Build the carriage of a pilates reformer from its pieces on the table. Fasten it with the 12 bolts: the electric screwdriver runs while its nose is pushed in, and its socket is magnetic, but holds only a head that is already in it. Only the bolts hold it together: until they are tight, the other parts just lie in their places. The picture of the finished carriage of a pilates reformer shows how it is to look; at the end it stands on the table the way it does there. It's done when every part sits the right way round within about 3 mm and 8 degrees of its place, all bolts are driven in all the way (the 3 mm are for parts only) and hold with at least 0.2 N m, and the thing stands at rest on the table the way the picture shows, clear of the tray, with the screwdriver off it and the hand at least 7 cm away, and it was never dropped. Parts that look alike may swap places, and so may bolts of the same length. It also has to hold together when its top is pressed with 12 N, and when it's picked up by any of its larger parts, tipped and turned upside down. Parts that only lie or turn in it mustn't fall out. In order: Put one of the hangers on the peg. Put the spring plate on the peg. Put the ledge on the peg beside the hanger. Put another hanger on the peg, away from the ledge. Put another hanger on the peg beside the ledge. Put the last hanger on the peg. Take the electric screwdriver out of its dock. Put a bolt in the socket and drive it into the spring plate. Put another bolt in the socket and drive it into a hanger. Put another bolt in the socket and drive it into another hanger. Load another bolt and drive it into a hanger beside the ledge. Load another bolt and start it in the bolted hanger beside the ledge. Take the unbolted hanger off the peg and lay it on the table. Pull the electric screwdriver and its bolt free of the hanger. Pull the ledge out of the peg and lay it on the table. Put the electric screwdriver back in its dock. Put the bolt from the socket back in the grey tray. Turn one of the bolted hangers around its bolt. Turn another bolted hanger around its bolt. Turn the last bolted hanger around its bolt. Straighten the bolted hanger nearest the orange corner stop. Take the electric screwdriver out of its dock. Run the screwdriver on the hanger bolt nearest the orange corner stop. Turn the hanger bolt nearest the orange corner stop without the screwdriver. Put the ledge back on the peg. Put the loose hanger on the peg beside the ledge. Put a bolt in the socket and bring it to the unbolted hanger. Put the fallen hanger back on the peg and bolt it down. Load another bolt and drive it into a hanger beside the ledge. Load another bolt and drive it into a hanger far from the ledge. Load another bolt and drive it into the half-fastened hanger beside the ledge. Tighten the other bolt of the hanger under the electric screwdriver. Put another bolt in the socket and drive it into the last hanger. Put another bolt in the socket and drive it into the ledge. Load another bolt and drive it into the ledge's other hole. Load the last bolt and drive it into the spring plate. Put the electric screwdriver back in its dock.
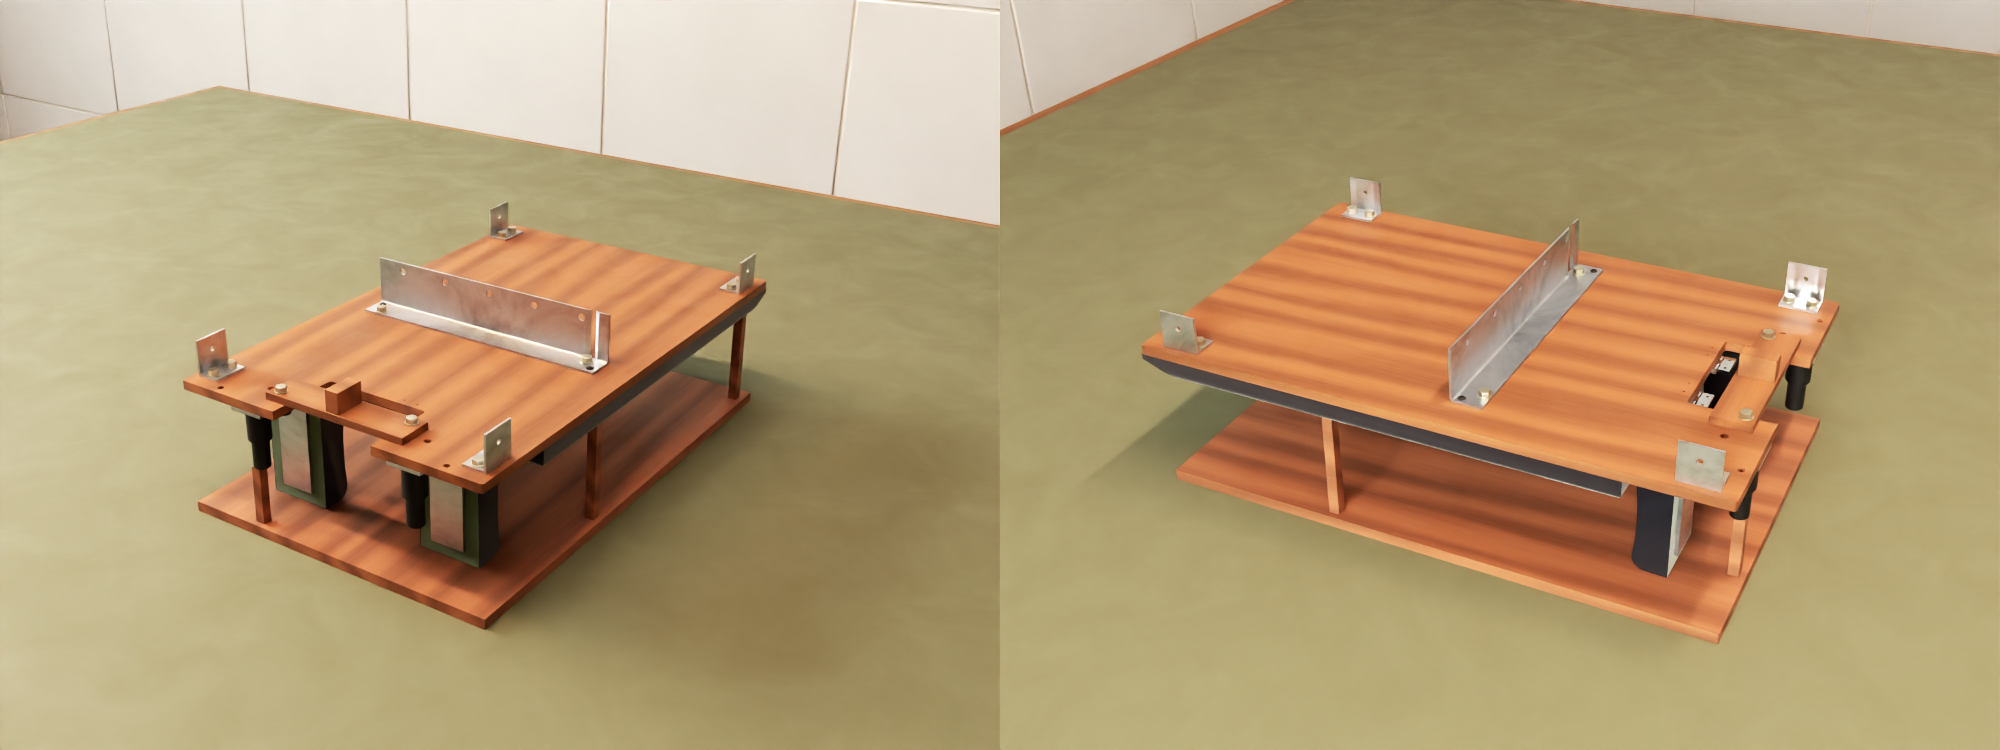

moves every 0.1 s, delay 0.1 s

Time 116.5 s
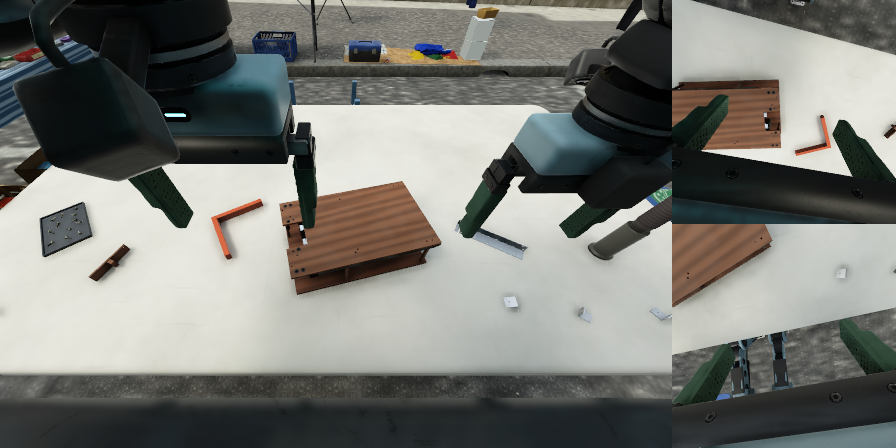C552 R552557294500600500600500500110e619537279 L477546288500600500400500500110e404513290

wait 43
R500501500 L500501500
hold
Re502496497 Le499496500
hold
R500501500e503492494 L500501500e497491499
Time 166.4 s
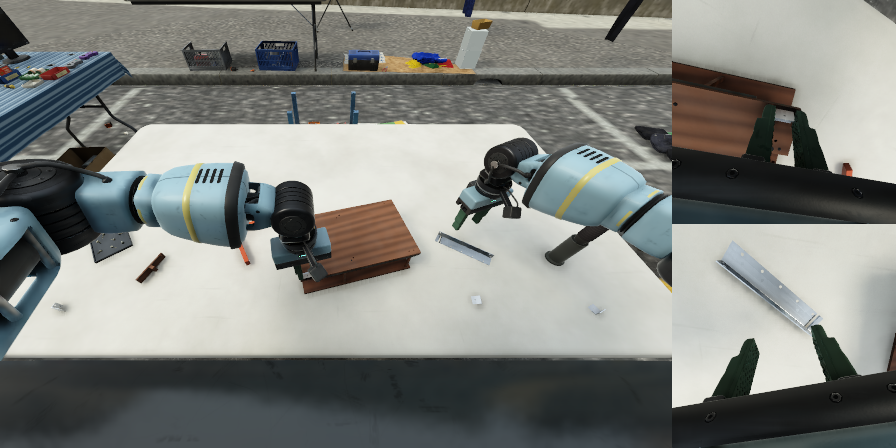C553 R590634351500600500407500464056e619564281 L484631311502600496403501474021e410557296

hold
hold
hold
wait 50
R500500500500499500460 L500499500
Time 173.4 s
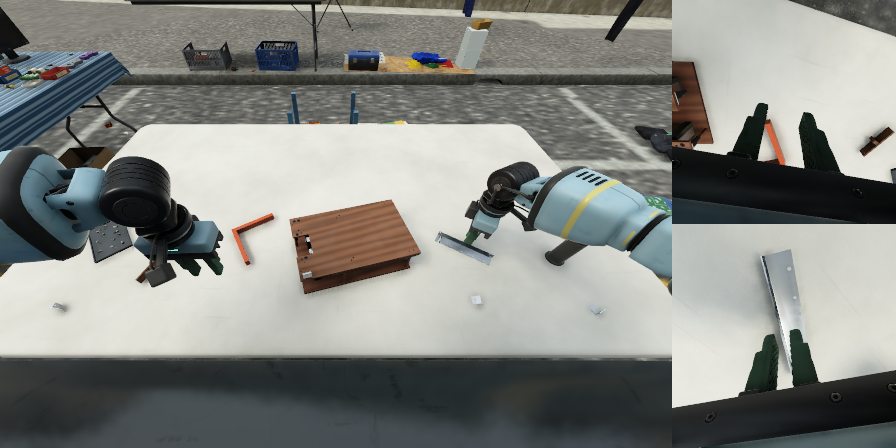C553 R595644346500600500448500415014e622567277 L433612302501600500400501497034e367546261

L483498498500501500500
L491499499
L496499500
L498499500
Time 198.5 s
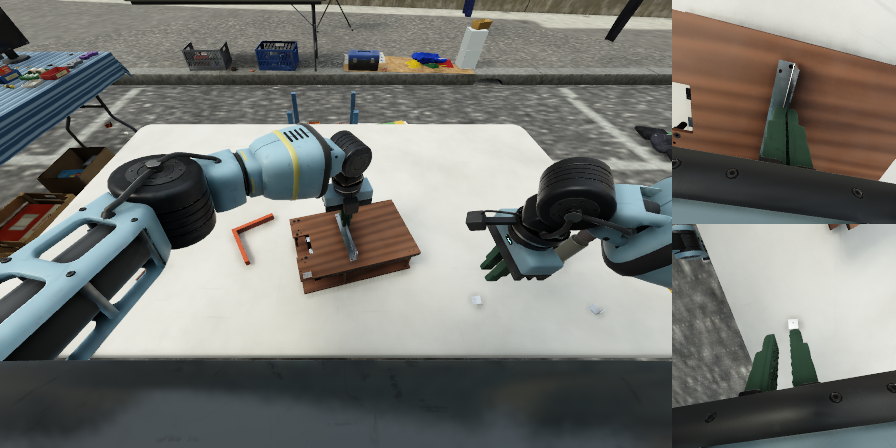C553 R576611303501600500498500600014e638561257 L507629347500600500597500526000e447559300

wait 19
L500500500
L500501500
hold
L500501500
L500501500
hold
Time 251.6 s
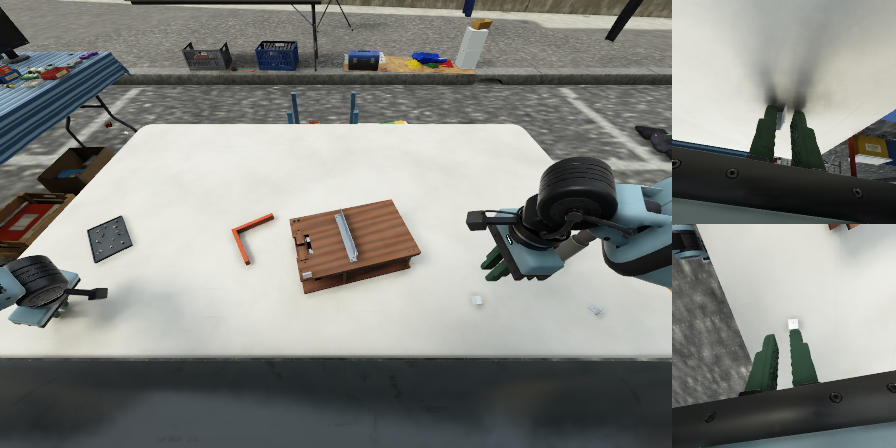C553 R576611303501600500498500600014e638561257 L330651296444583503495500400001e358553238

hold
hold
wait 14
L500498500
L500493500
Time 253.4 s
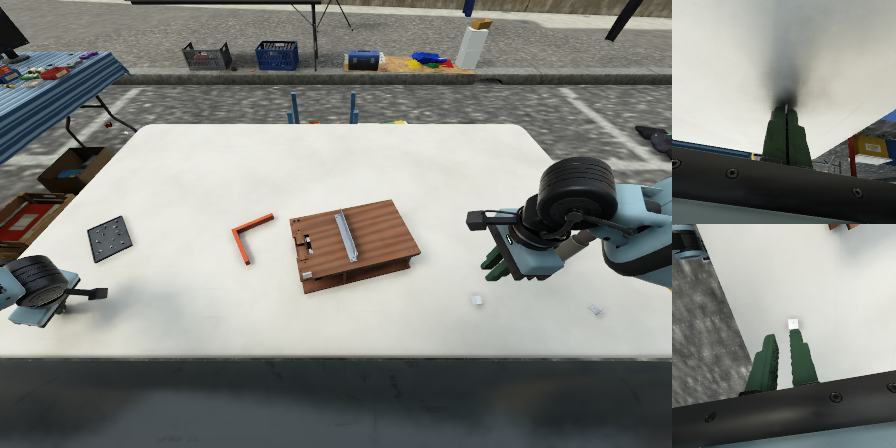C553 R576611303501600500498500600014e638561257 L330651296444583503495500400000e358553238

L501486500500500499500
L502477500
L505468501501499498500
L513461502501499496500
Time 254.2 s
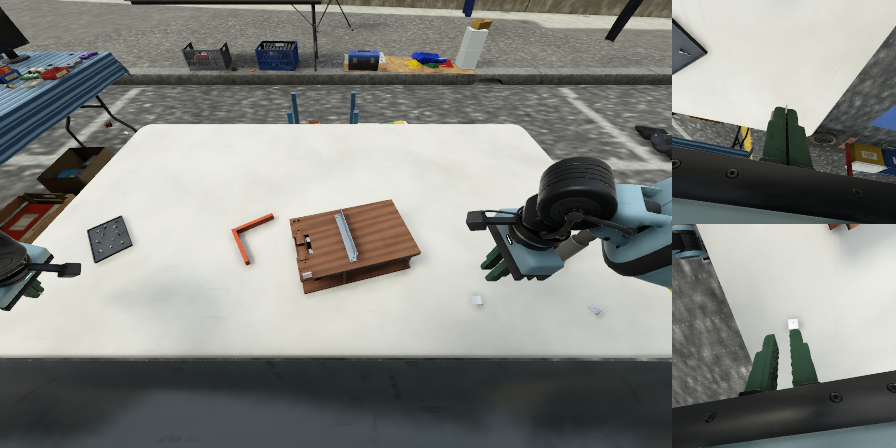C553 R576611303501600500498500600014e638561257 L342623297453588505497504400000e356548223

L543475507502499491500
L549487508502499491500
L553495508502499490500
L554499507502499490500
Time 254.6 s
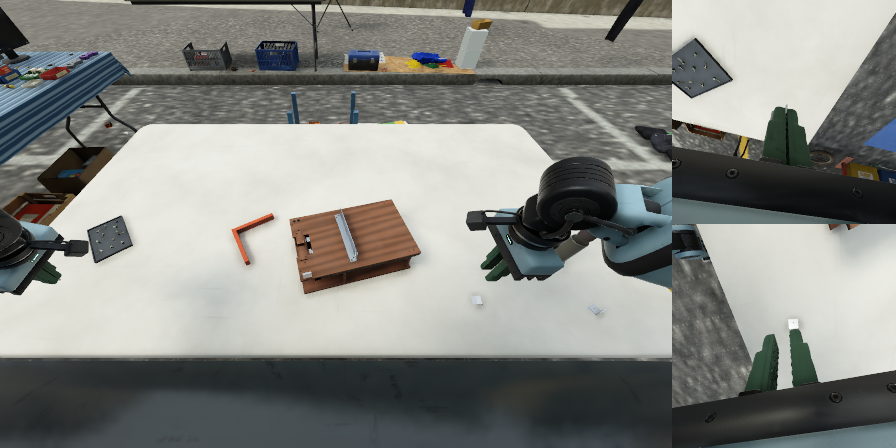C553 R576611303501600500498500600014e638561257 L365616301467594508499509400000e356547226

L554500507502499489500
L554501507502499489500
L554501507502499488500
L554501508502498488500e504497521
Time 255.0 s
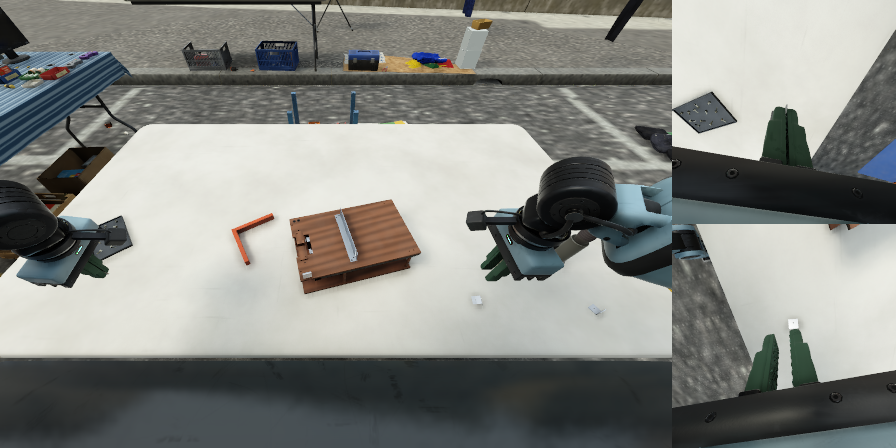C553 R576611303501600500498500600014e638561257 L386616304480597511502511401000e357547234

L554502508503498488500
L555501507503499488500
L555501506502499487500e507499524
L555499508502498487500
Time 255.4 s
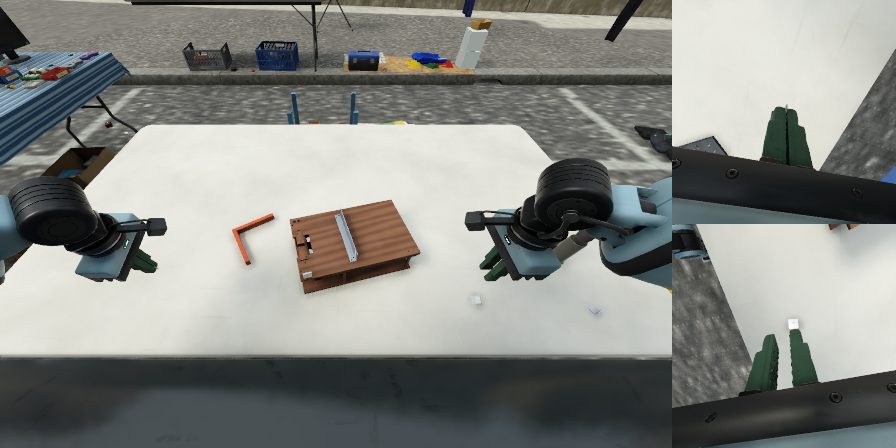C552 R574608306501600500499500600014e636558259 L407614312498599514506515401000e357544249

L555498509502498487500
L555498508502499487500
L554499507501499487500
L554500507501499487500
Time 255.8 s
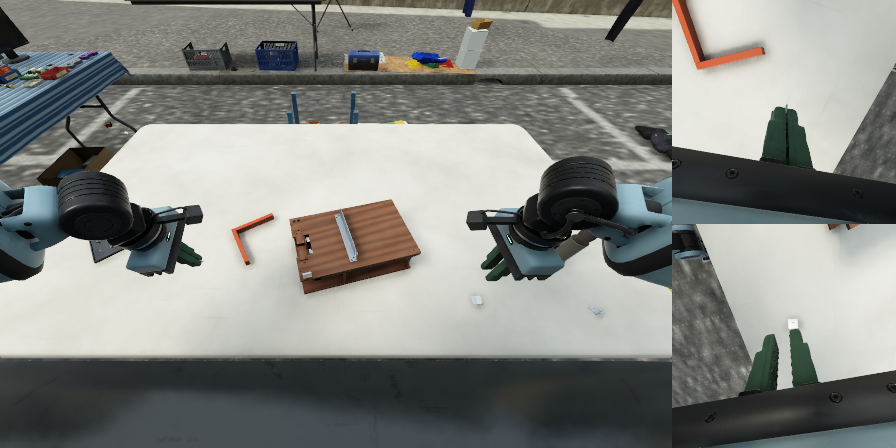C553 R576611303501600500498500600014e638561257 L433616311515597517512515402000e364547256

L553500508502499487500e515503525
L553500508502498486500
L553498508501498487500
L554500507500499487500
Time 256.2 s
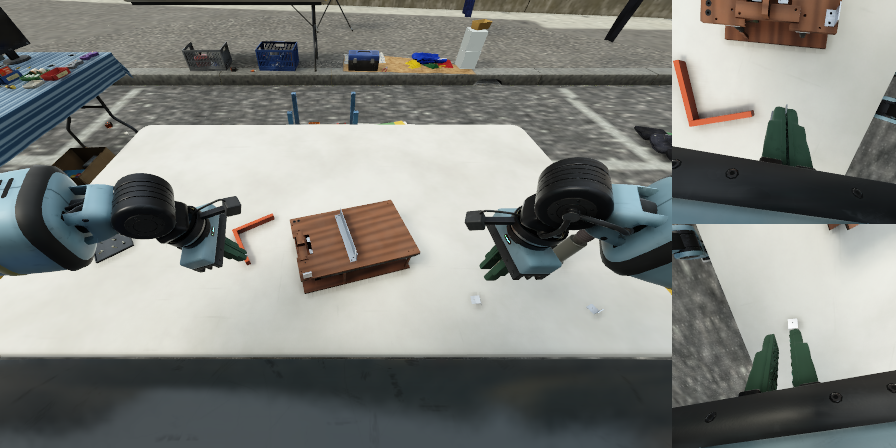C552 R574609306501600500499500600014e636558259 L454614319533592519516514402000e369548273

L551498507501499488500
L543499506501499490500e517523516
L537499505501500491500e515540508
L537500505501500491500e519553504
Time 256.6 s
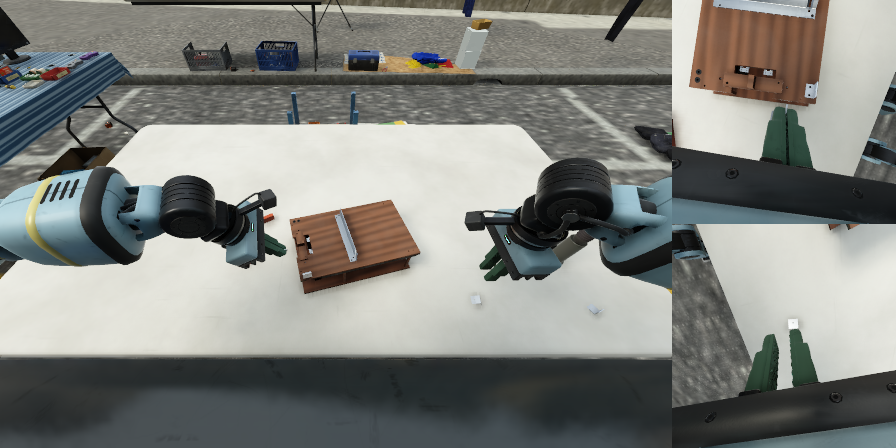C552 R574608306501600500499500600014e635558259 L474613321547586520519512403000e377558280

L543499507501499490500e527558504
L550498508501498489500e536556504
L553499507500499489500e541549504
L554498507500499489500e543540505
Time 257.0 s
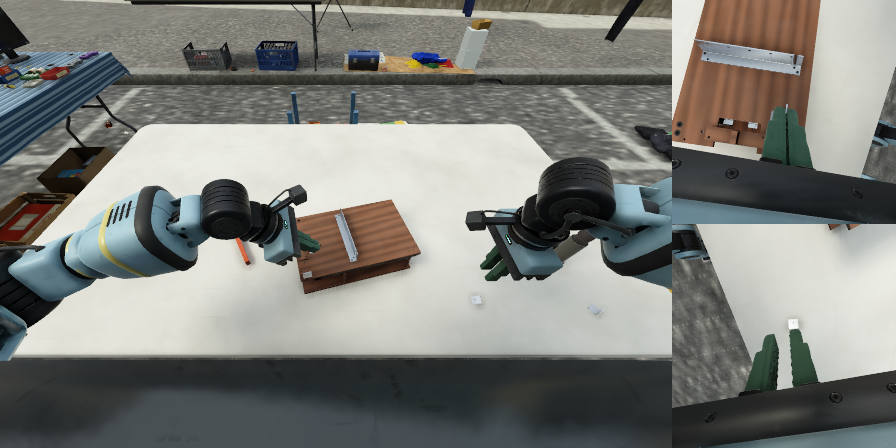C553 R576611303501600500498500600014e638560257 L496615320559578521523509403000e394584277

L553499506500499489500e543533505
L554498506501499490500e544527505
L554498507501500490500e549528500
L555499507500500491500e555532493
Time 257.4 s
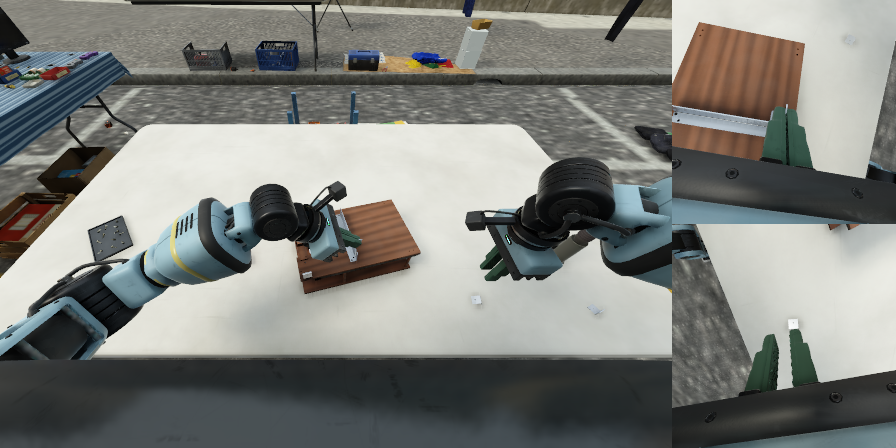C553 R576611303501600500498500600014e638561257 L522615324571567521525504403000e414597279

L554503507500499492500e560533487
L552507507501499492500e560529482
L548514507501500493500e558524477
L542519505501500494500
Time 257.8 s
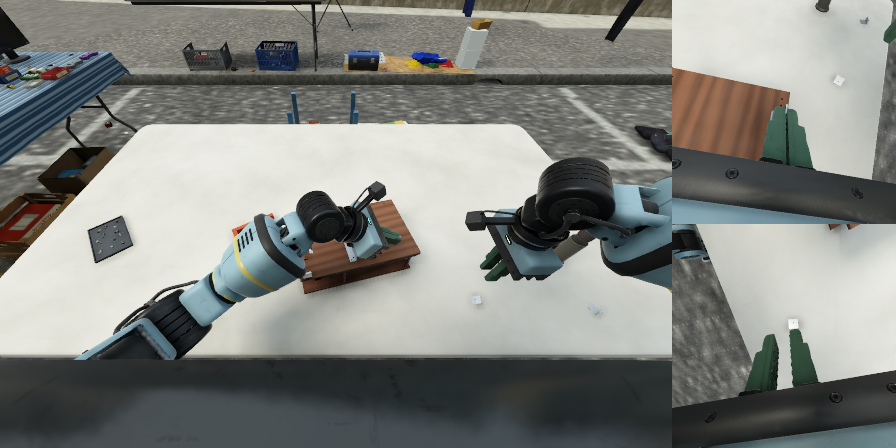C553 R576611303501600500498500600014e638561257 L543619327578558521526501403000e439609272

L530523503500500496500
L517521502501500498500
L507515501501500499500
L502509500
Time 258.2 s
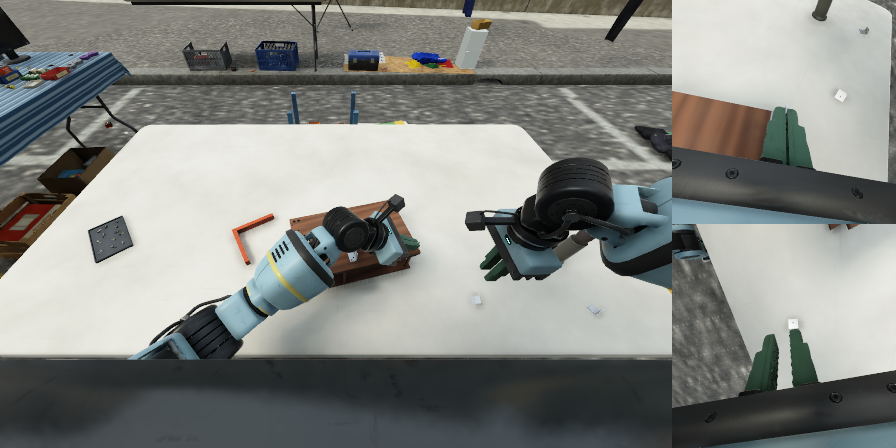C552 R574608306501600500499500600014e636558259 L548623331580556521525500403000e445608273

L500505500
hold
hold
hold
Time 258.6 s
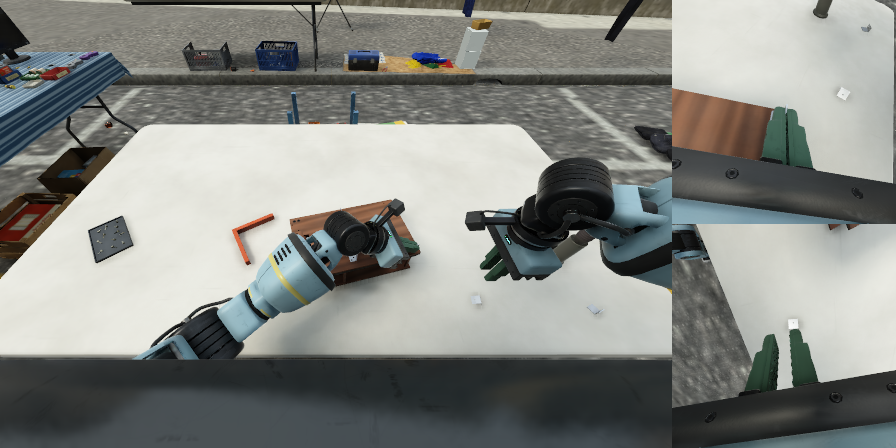C552 R574608306501600500499500600014e636558259 L548624331580556521525501403000e445609273

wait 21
L500501500
L500503501
L500504501
L500504501
L500505500
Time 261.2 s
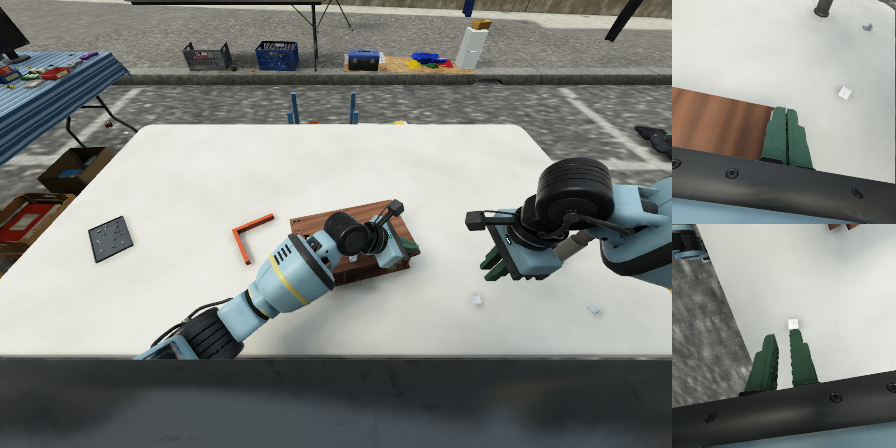C552 R574608306501600500499500600014e636558259 L548626331580556521525501403000e445609272

L500504500
L500503500499500500500
hold
L500501500
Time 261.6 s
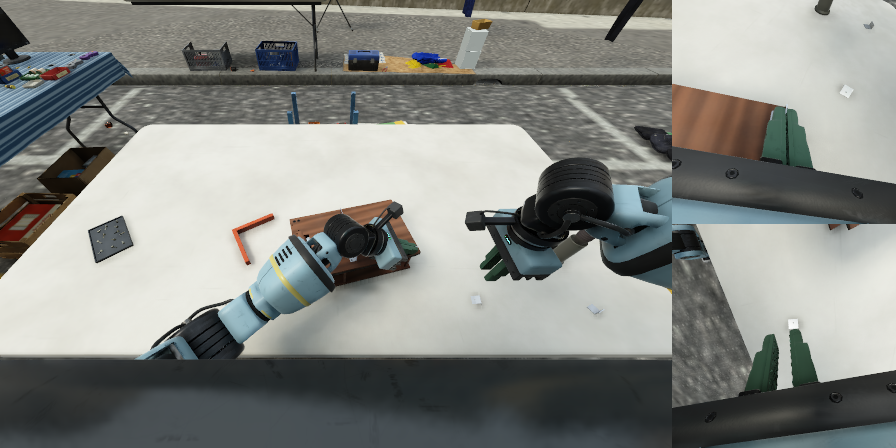C552 R574608306501600500499500600014e636558259 L548627331580556520525500403000e445609272

L500501500
L500502500
hold
L500501500
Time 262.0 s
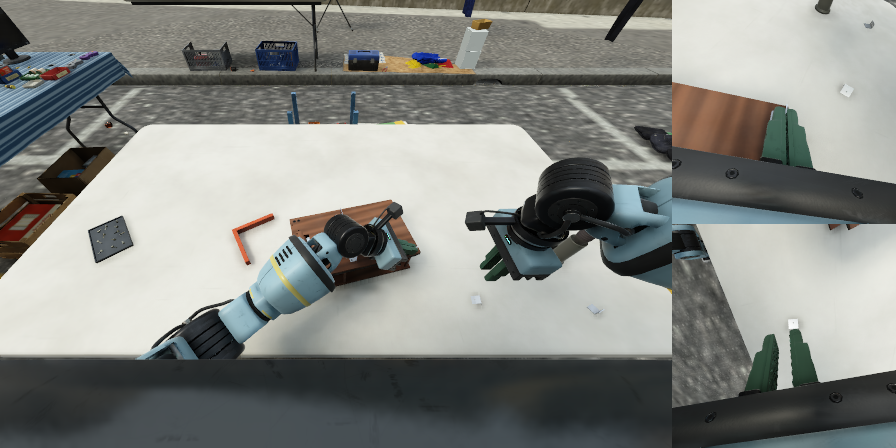C552 R574608306501600500499500600014e636558259 L548628331580556520525500403000e445609272

L500501500
hold
L500501500
hold
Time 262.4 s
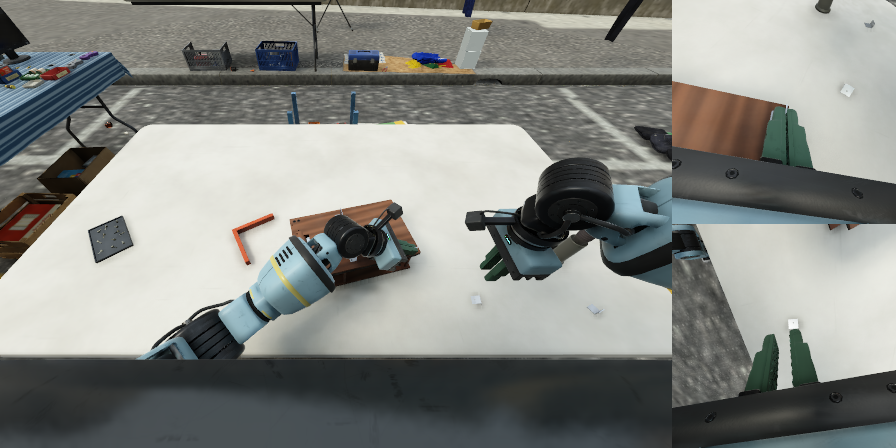C552 R574608306501600500499500600014e636558259 L548628331580556520525500403000e445609272

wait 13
L501500500
hold
hold
hold
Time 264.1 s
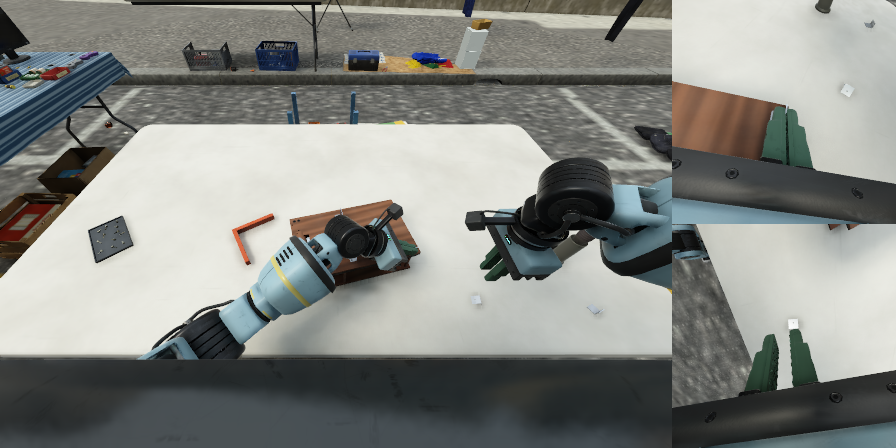C552 R574608306501600500499500600014e636558259 L548628331580556520525500403000e445609272

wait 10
L500500500501500500516
hold
hold
hold
hold
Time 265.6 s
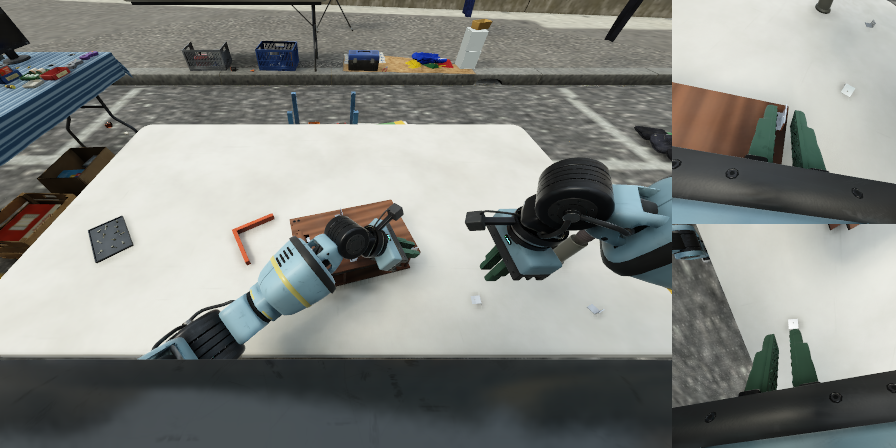C552 R574608306501600500499500600014e636558259 L548628331580556521525501403016e445609272

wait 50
R501502501500499500540 L498499500
R504504501500497500540 L495496499
R508509503500494500540 L489493498
R512515505500489500527 L481489496500500501500
R516520506500482500500 L471488493503503504500
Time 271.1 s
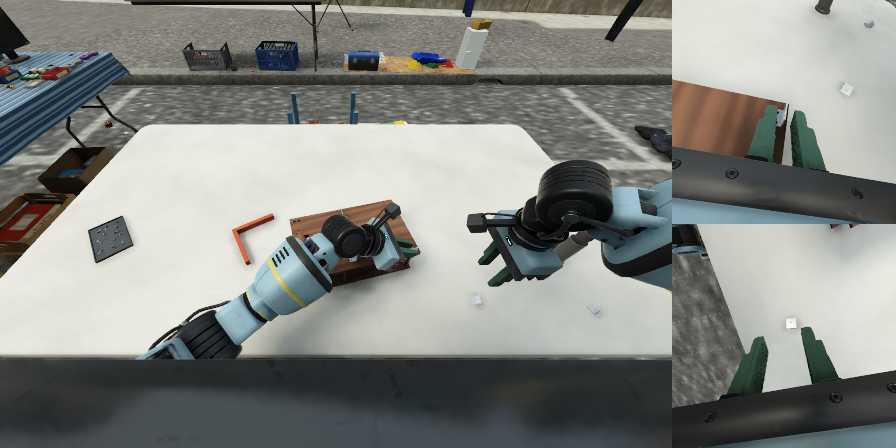C552 R577612307501600500490500599056e636558257 L543625330580556521525501403016e441610271

R519523508500476500500 L462488491506506507500
R521525509500472500500 L456490491509509510500
R521525510500470500500 L454492491510511512500e458490508
R522526509500469500500 L453494491511513514500
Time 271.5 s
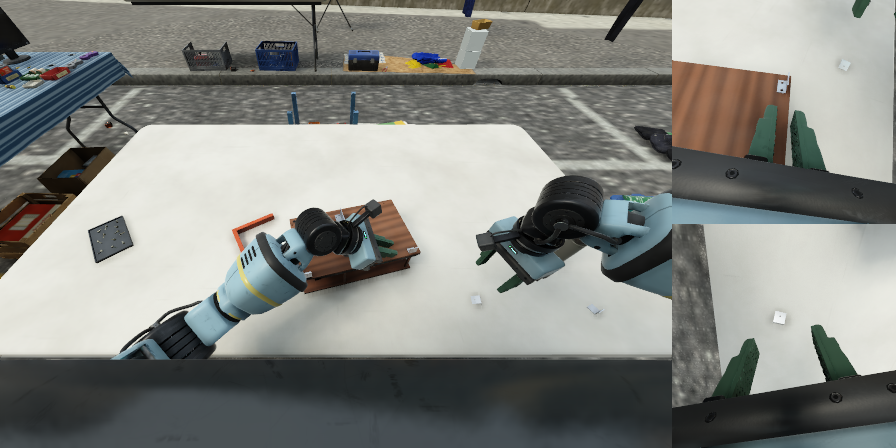C552 R585621310501600500457500590056e638559254 L528621327575563520515513402016e425608273

R521528508501470500500 L453495491512514515500
R517528506501476500500 L454495490511516515500
R512528504500485500500 L454495490511517515500
R507523503500492500500 L455495491511518516500
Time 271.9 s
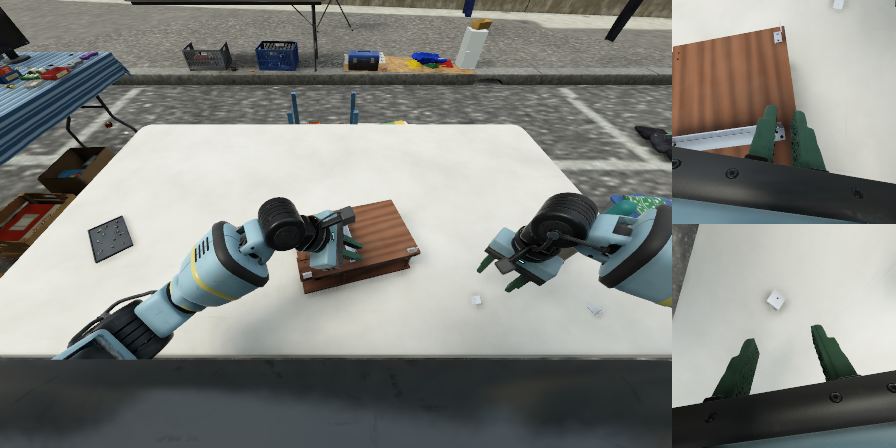C552 R593633313501600500426500567056e638562253 L508618323564575517490530405016e409602275

R503514502 L455496491510519516500e467475507
R500507500 L455495491509521516500
R500504500 L454495491509521516500
R500502500 L455496490508522516500
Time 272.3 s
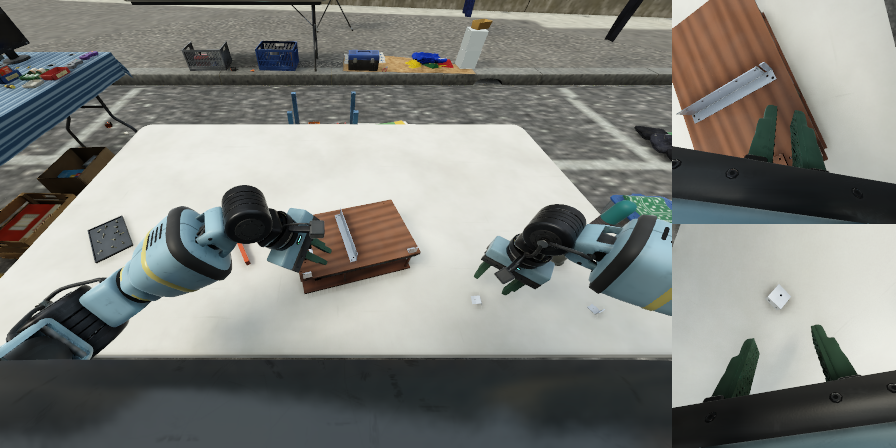C552 R594639314501600500423500564056e637563253 L486616319548587513452538421016e395591276

L455496490506522516500
L455495491505522515500
L454495491505522515500
L454494490504523514500
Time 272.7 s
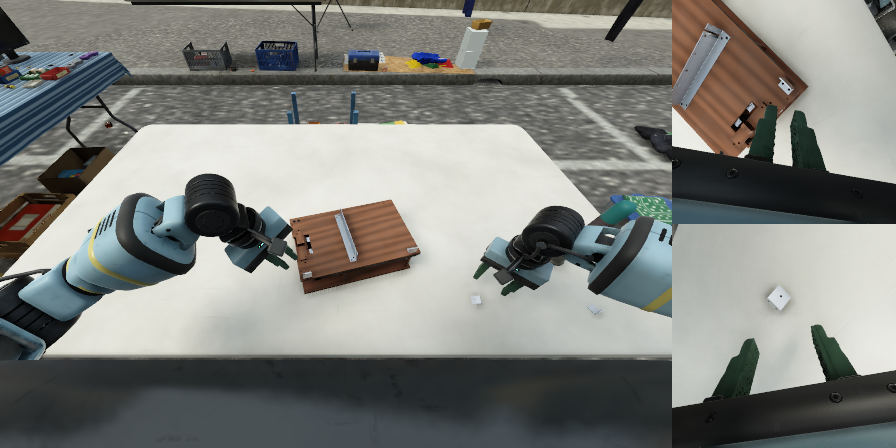C552 R594639314501600500423500564056e637563253 L467614315531595509422530445016e384582275

R500500500 L454494490502523514500
L453494491501522513500
L453494491500520512500
L453493491500519511500
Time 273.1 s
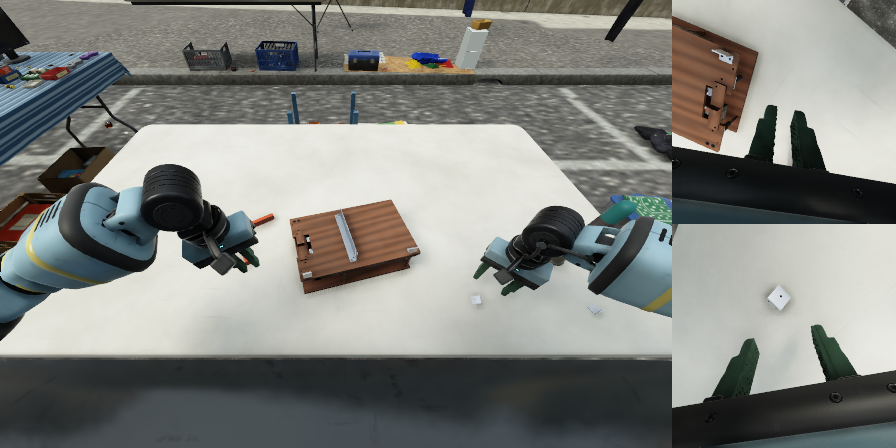C552 R594639314501600500423500564056e637563253 L449612311516599504406517471016e374573270

L453493490499518510500
L457494491499515509500e480479482
L464495493499511506500
L474496495499507504500
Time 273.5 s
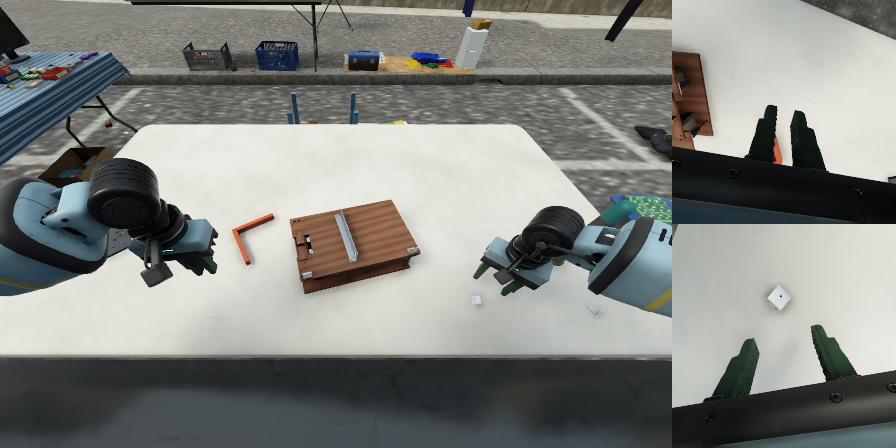C552 R594639314501600500423500564056e637563253 L429609307503600501400503496016e365565261

L485498497499504503500
L493500499499502502500
L496500500
hold
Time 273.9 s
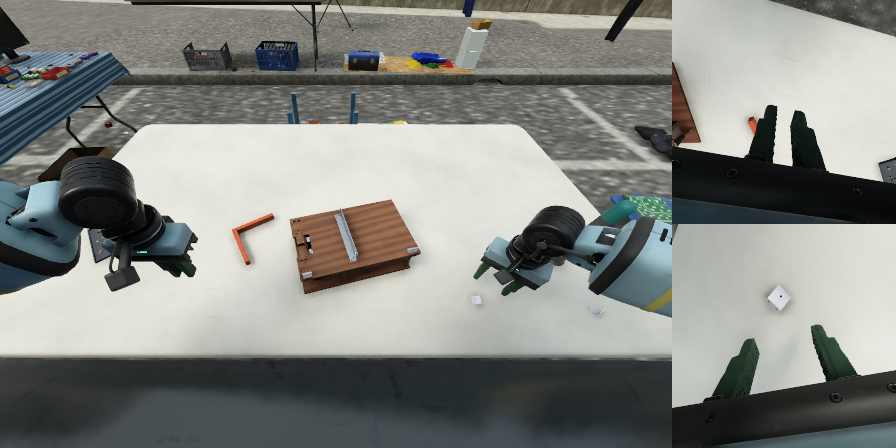C553 R596642311501600500422500563056e640566251 L426611301500600500400500499016e366566254

hold
L500500500
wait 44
R500500500500500500478
R500500499500502500500
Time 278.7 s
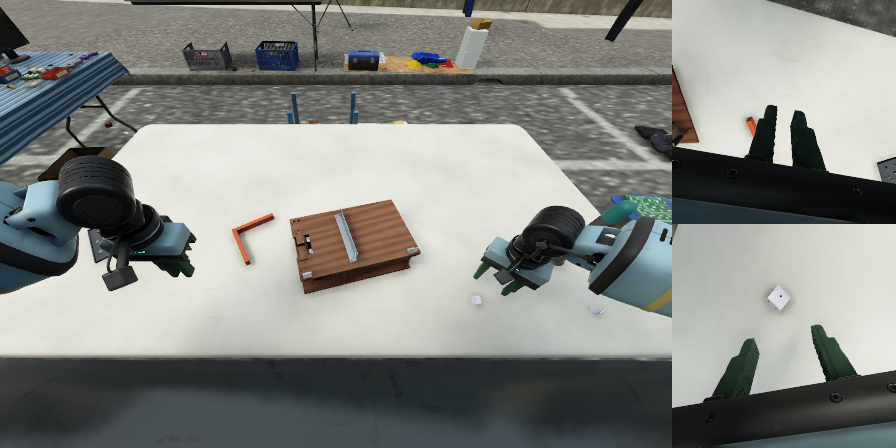C553 R596642311501600500422500563051e640566251 L426611301500600500400500499016e366566254

R499501498500505500500
R499501497500510500500
R498500496500516500500
R498500494500522500500e501497498
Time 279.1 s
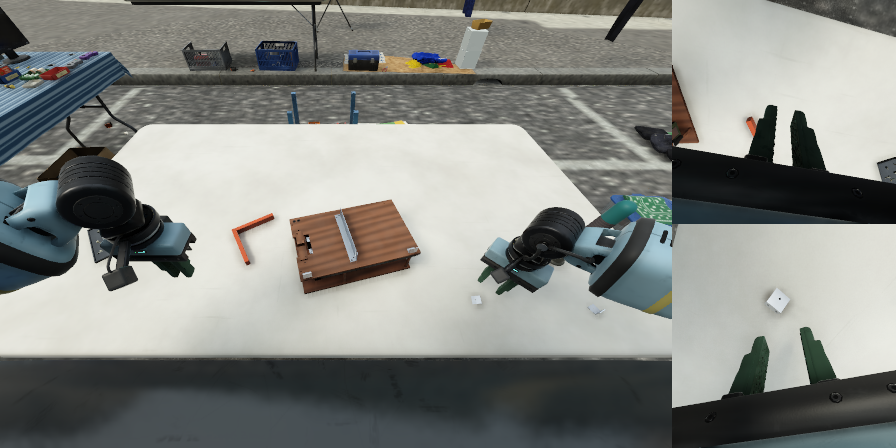C553 R596642310501600500433500574034e640566250 L426611301500600500400500499016e366566254

R498501493500527500500
R499501493500531500500
R498502493500534500500
R498502494500533500500
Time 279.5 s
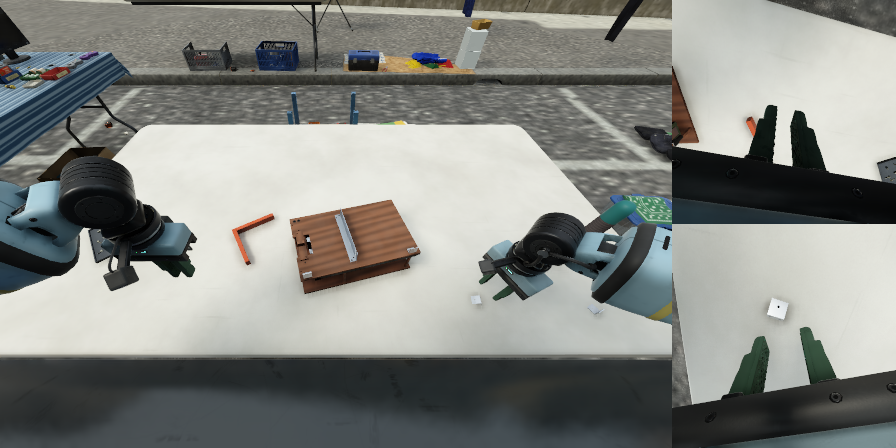C552 R593640310501600500472500596034e638563251 L424608306500600500400500500016e364563259

R498504494500531500500
R499506495500526500500
R499509496500518500500
R499510497500510500500
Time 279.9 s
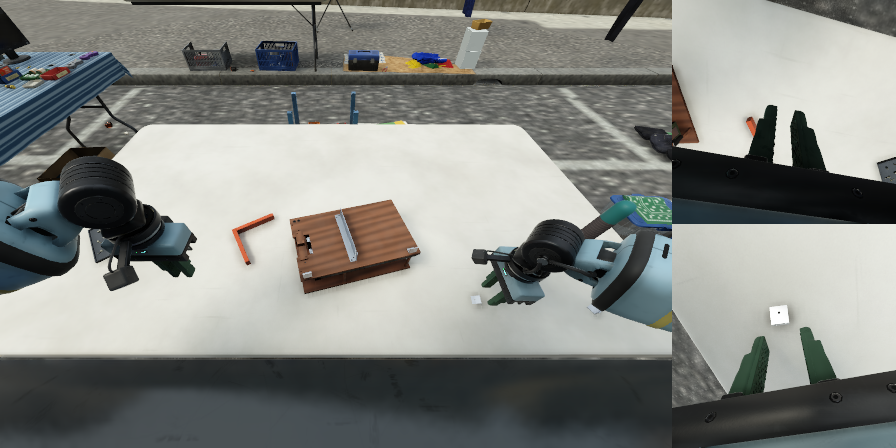C552 R592643307501600500512500599034e638564250 L424608306500600500400500500016e364563259

R499508499
R499505500
R500503500
hold
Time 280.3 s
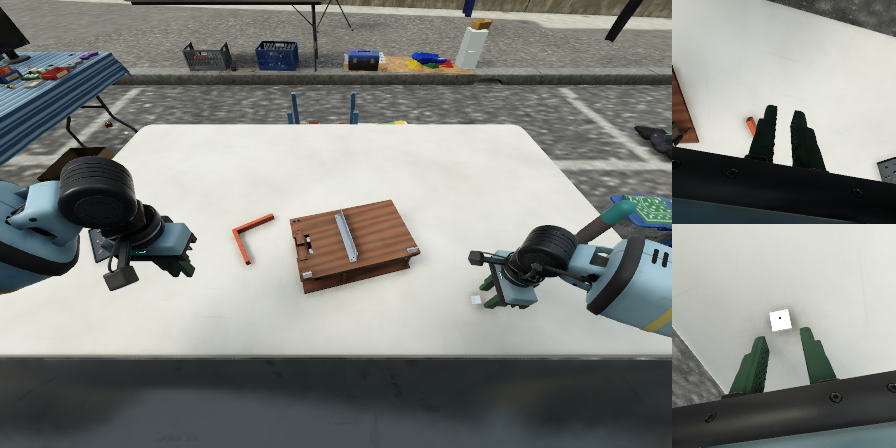C552 R592645307501600500513500599034e638566250 L424608306500600500400500500016e364563259

hold
R500500500
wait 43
R500501500
R500503500
R500506499
R500509499
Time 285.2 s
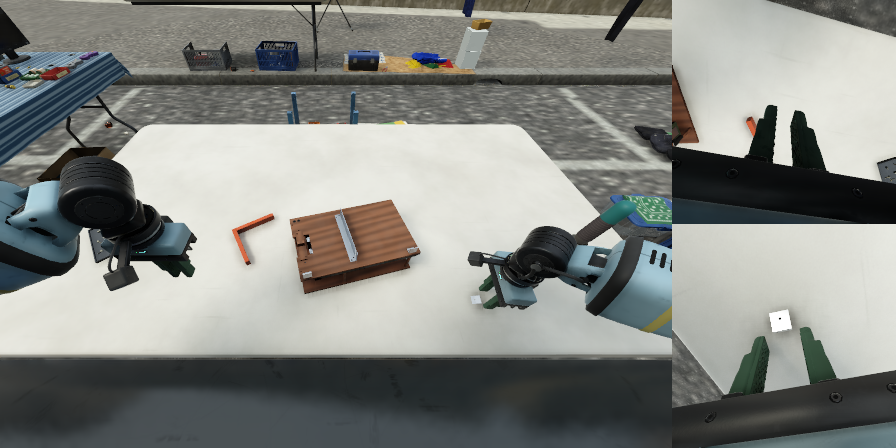C552 R592646307501600500513500599034e637566250 L424608306500600500400500500016e364563259

R500511500
R500509500
R500505500
R500502500
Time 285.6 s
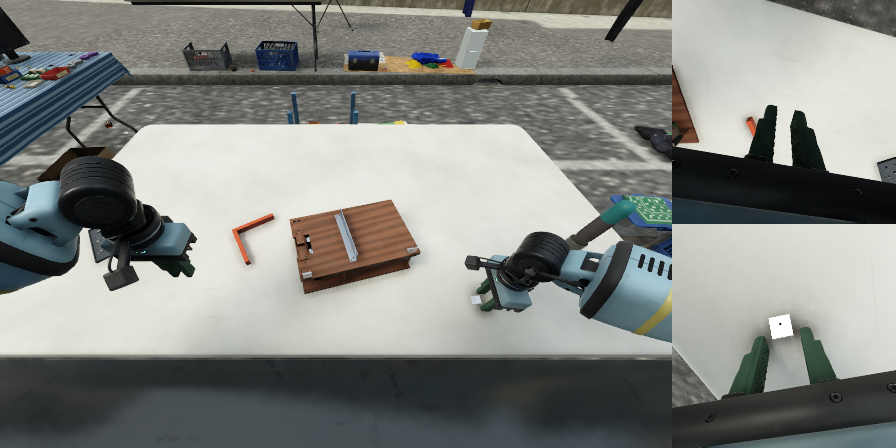C552 R592650307501600500513500599034e637568250 L424608306500600500400500500016e364563259

hold
R500500500500500500475
hold
hold
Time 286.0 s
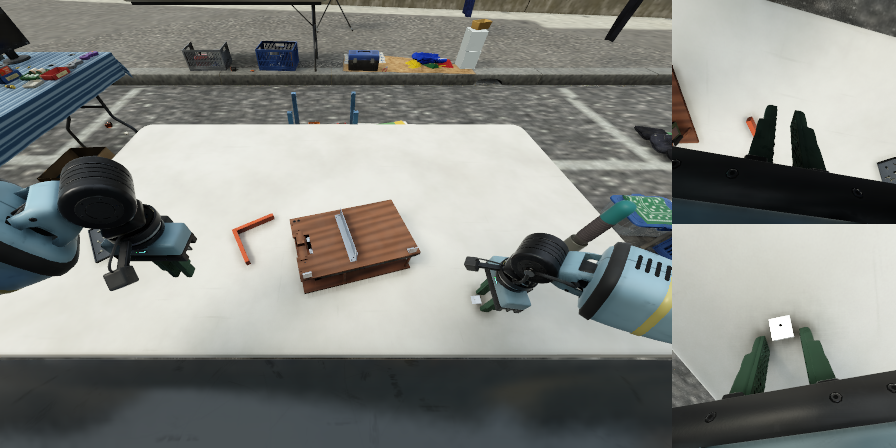C552 R592650307501600500513500599020e637568250 L424608306500600500400500500016e364563259

hold
hold
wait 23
R500499500 L501500500500500500518
R500495500 L504499501501501499500
